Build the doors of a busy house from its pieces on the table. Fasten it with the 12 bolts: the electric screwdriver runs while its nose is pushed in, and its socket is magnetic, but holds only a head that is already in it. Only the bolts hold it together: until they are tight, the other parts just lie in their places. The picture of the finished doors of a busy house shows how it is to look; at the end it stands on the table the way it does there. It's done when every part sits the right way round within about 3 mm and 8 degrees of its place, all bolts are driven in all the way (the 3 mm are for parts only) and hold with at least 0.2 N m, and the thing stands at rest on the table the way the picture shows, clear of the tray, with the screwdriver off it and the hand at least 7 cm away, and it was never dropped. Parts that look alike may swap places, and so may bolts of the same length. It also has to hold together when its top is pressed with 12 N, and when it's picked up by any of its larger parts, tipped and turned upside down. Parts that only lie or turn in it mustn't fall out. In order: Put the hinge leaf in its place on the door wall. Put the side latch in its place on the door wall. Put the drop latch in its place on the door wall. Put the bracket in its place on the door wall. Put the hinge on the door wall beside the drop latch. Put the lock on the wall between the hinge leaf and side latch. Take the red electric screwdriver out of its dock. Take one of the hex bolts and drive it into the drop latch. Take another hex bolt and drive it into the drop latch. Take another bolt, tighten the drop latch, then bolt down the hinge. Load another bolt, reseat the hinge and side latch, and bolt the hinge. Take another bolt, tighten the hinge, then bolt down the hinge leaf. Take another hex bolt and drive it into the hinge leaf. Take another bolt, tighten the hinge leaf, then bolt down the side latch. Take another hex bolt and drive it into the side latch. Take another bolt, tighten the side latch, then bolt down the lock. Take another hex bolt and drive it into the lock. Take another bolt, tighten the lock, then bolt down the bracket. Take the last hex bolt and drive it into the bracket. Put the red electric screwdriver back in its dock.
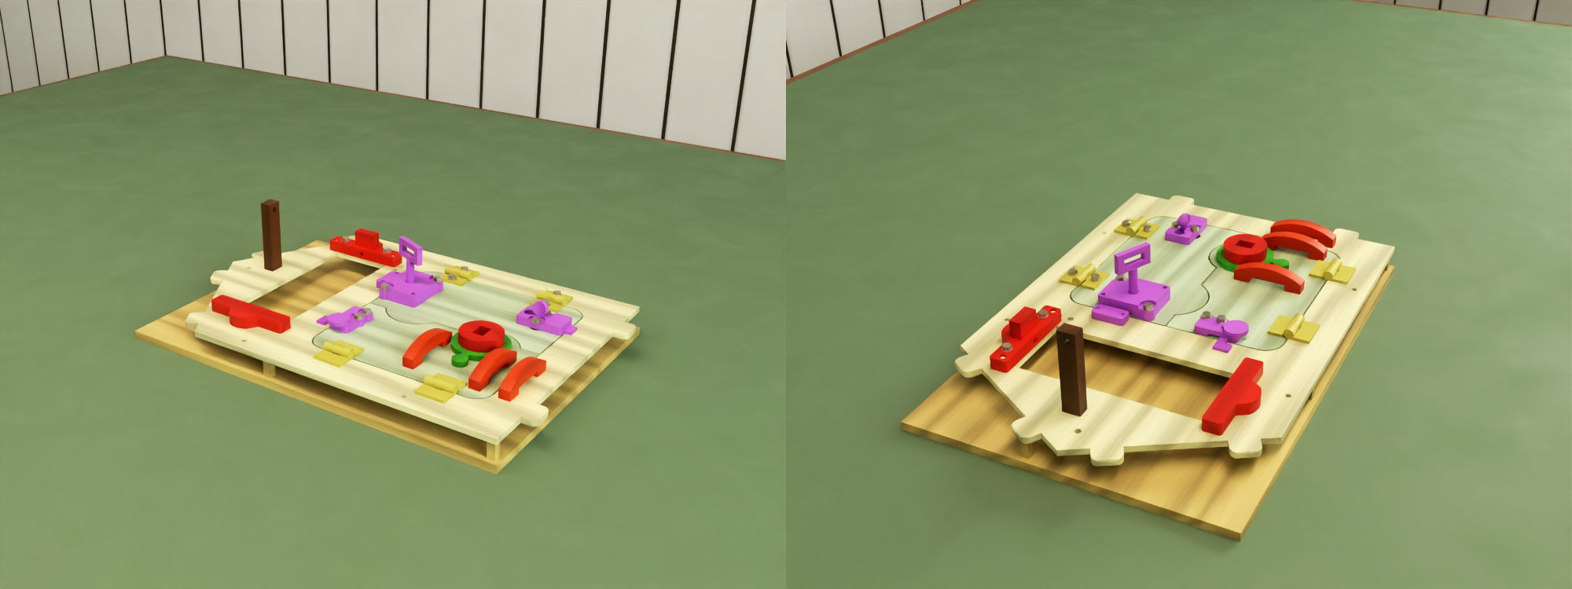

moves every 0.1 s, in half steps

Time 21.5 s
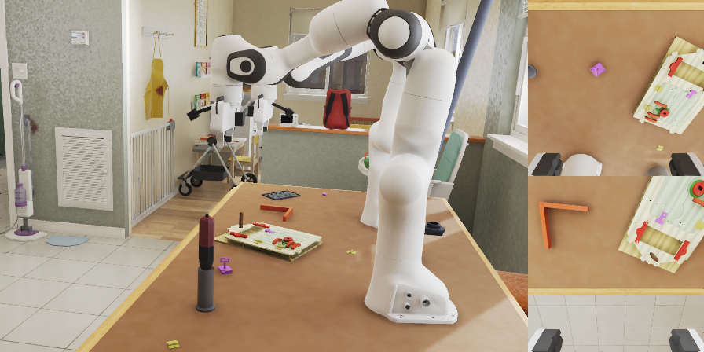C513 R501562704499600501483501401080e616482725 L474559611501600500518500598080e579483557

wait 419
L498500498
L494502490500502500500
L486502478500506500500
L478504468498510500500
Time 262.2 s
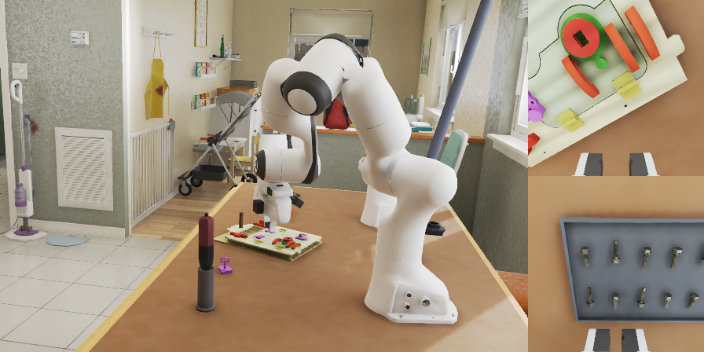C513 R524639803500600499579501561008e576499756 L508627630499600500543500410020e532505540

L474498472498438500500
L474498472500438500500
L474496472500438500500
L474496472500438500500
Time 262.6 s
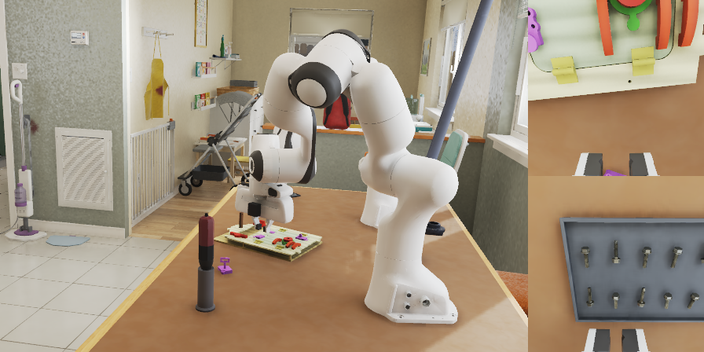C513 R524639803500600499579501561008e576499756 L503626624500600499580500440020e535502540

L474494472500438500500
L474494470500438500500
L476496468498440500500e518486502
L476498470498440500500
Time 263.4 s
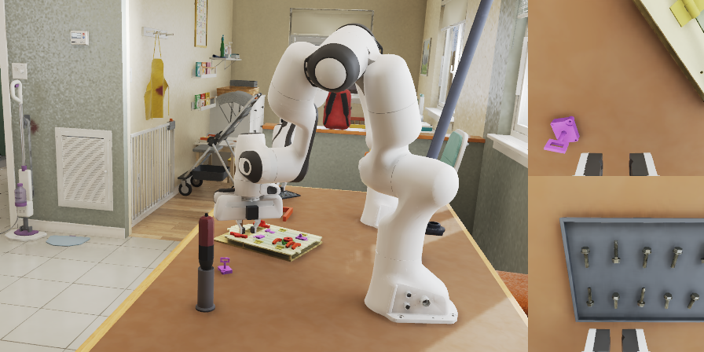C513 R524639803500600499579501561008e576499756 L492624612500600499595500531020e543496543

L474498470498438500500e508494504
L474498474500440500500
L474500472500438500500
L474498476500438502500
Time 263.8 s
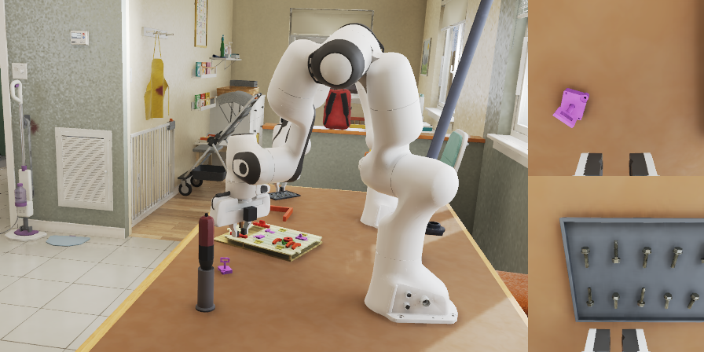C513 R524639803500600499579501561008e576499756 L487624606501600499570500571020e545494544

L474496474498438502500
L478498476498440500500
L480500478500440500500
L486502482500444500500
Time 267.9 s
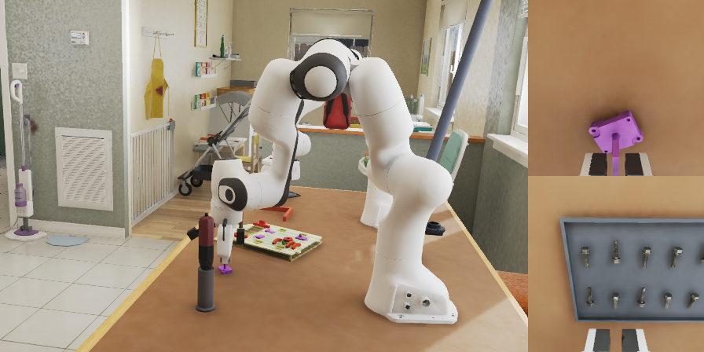C513 R524639803500600499579501561008e576499756 L478640596501600499502501600014e533503546

L500502500
L500502500500500500487
hold
hold
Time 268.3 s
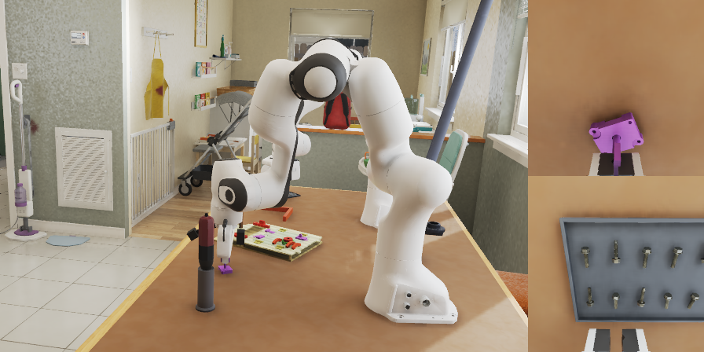C513 R524639803500600499579501561008e576499756 L478640596501600499502501600003e533503546

hold
hold
hold
hold
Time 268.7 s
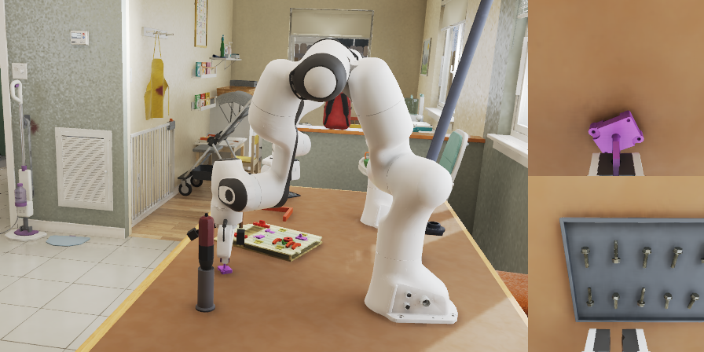C513 R524639803500600499579501561008e576499756 L478640596501600499502501600004e533503546

hold
hold
hold
hold
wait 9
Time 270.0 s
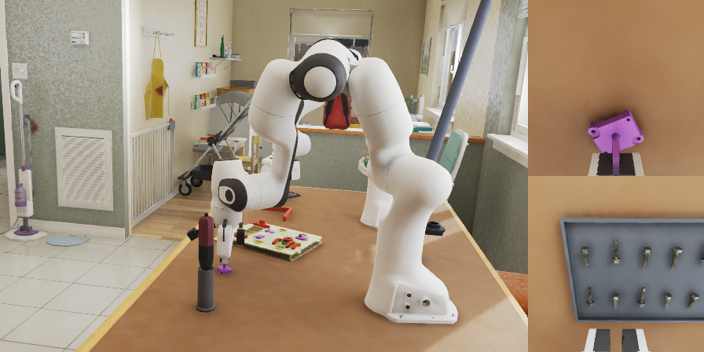C513 R524639803500600499579501561008e576499756 L478640596501600499502501600004e533503546

L500496500
L500482500
L500468504
L510462522500506500500
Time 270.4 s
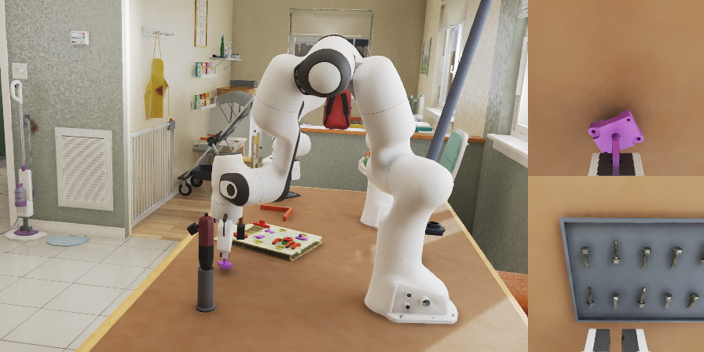C513 R524639803500600499579501561008e576499756 L478637596501600499502501600004e536501546

L522462542500514500500e524480508
L534470566500526500500
L540478582500536500500
L546484590500540500500
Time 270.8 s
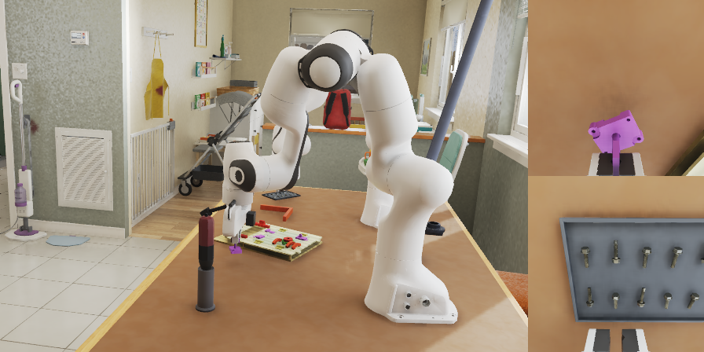C513 R524639803500600499579501561008e576499756 L486630612501600499524501597004e540497549

L546484592500538500500
L546484594500536498500e492506524
L546486594500536498500
L544490592502536500500
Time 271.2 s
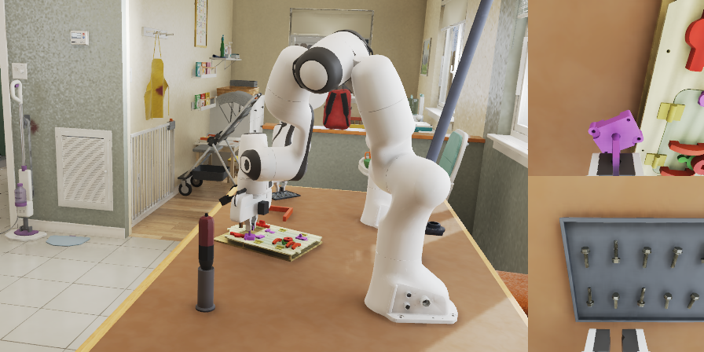C513 R524639803500600499579501561008e576499756 L496627632501600498550501587004e539498555

L544492592502536500500
L544492592500538500500
L546492590500538500500e478522532
L544492586502534500500
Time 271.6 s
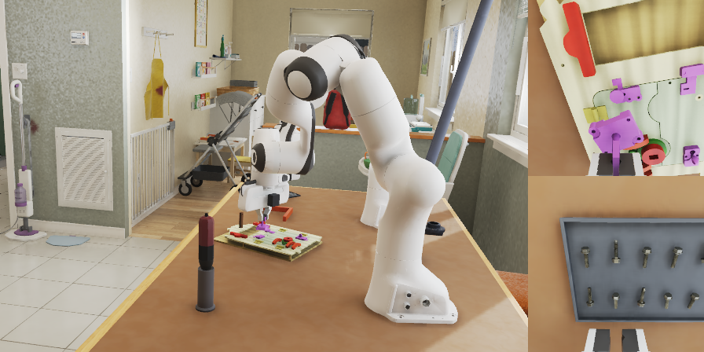C513 R524639803500600499579501561008e576499756 L506625651501600498572501569004e535502562

L538494580502532500500
L530498568500530500500
L524504552500526500500
L516512538502514500500
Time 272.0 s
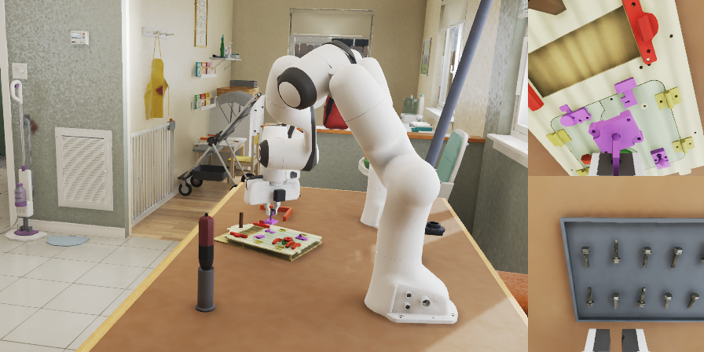C513 R524639803500600499579501561008e576499756 L512625665501600498585501552004e531507569

L512522528
L506526514
L502526504
L498520500
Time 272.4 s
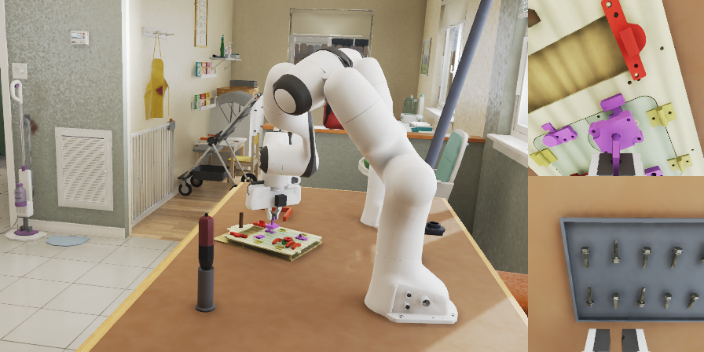C513 R524639803500600499579501561008e576499756 L513630667500600499585500552004e529511573

L500514500
L500506500
hold
L500500500
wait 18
L502504498502502500500
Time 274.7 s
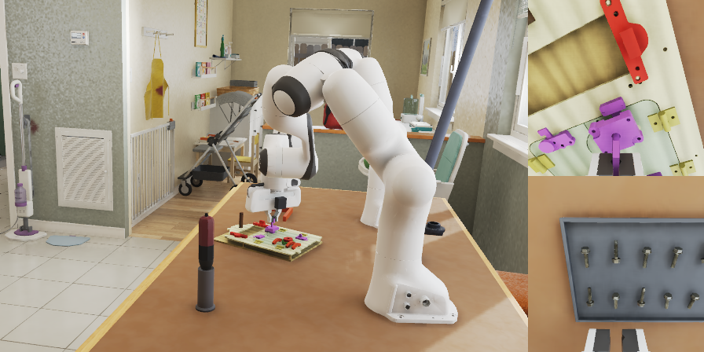C513 R524639803500600499579501561008e576499756 L513632667500600499585500552004e528512574

L504508496
L504510496
L502508498
L500506498
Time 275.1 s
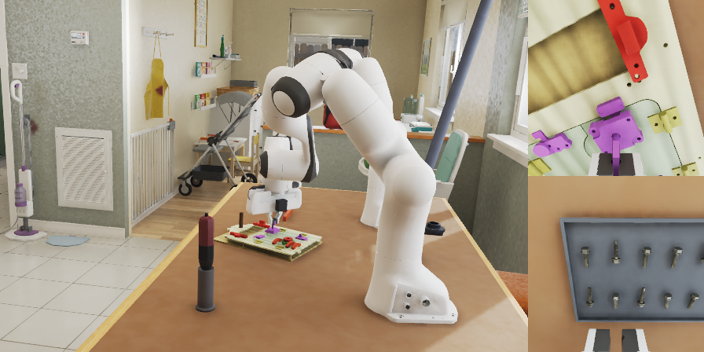C513 R524639803500600499579501561008e576499756 L514634667500600500586500552004e528512574

L498504498e494504496
L500502500
hold
L502502500
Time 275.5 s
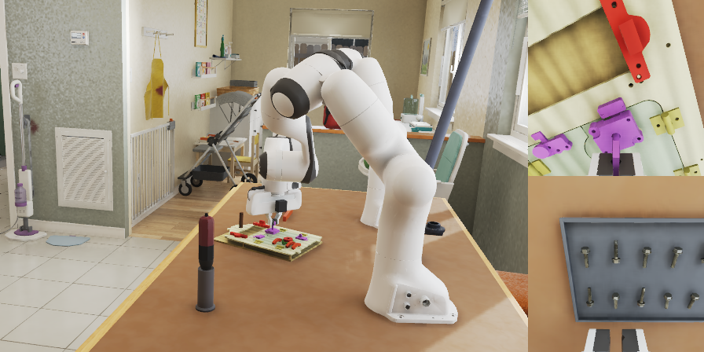C513 R524639803500600499579501561008e576499756 L513634667500600500586500552004e527513574

L502502498
hold
L500502500500500500500
hold
L498502502
L500502502
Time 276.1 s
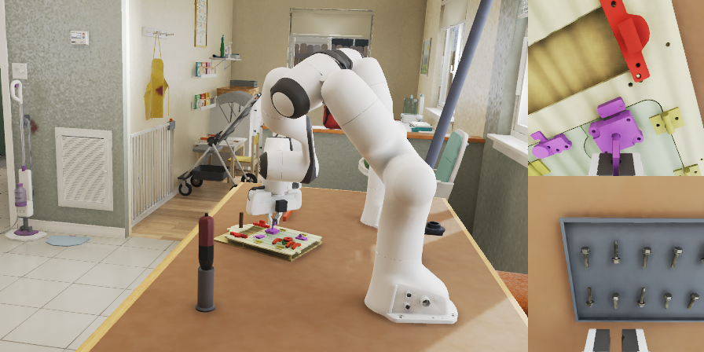C513 R524639803500600499579501561008e576499756 L514634667500600500586500552004e527513574

hold
L502500500
L502500498
L500500496
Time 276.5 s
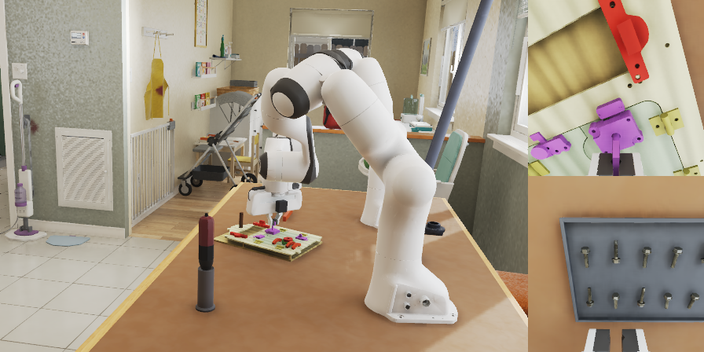C513 R524639803500600499579501561008e576499756 L514634667500600500586500552004e527513574

hold
L500500500
L500500502
hold
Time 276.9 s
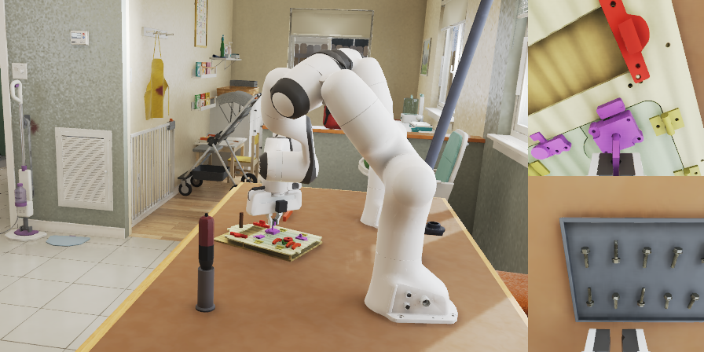C513 R524639803500600499579501561008e576499756 L514634667500600500586500552004e527513574

L502500502
L502500500
L502500498
hold
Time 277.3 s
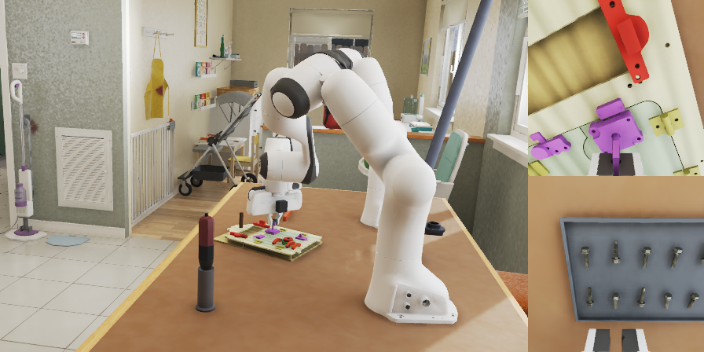C513 R524639803500600499579501561008e576499756 L514634667500600500586500552004e528512574

L500502498
L500502500
hold
L500502502
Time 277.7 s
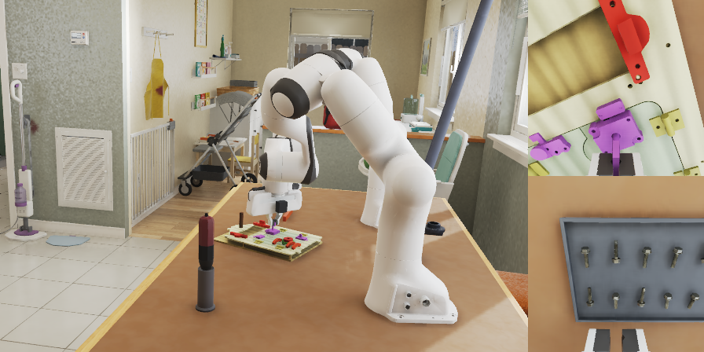C513 R524639803500600499579501561008e576499756 L514635667500600500586500552004e527513574

L500504502
hold
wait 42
L500502500500500500515
L500502500500500500508
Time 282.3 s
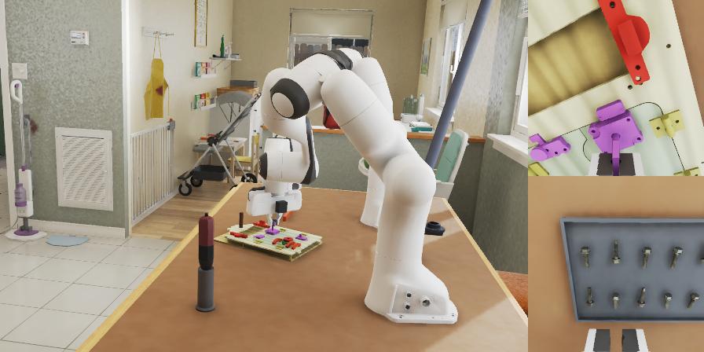C513 R524639803500600499579501561008e576499756 L514635667500600500586500552004e527513574

hold
hold
hold
hold
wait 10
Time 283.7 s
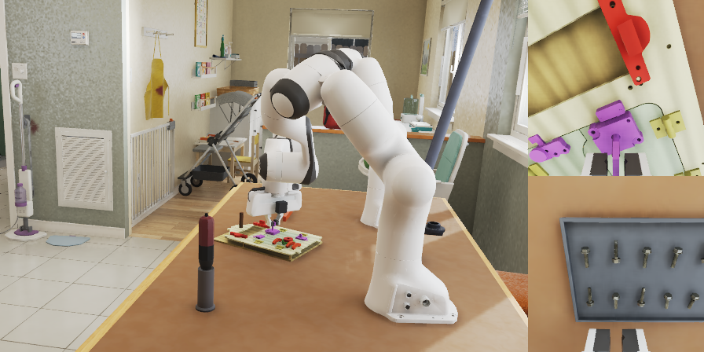C513 R524639803500600499579501561008e576499756 L514635667500600500586500552012e527513574

L500496500
L502478500
L500458494500500500540
L494438484
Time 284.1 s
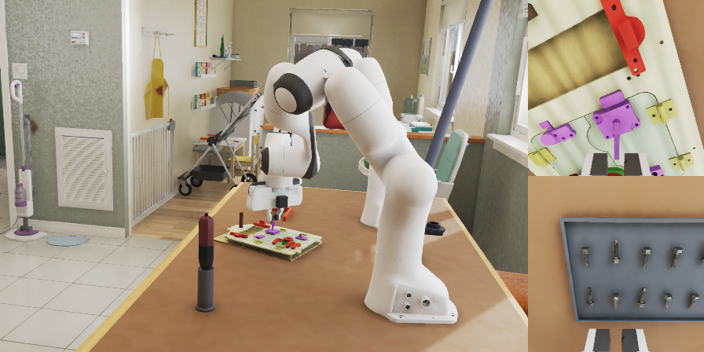C513 R524639803500600499579501561008e576499756 L514629666500600500586500552012e529510572

L488434464e530454452
L480444436500498500500
L472458412
L466464404500498498500
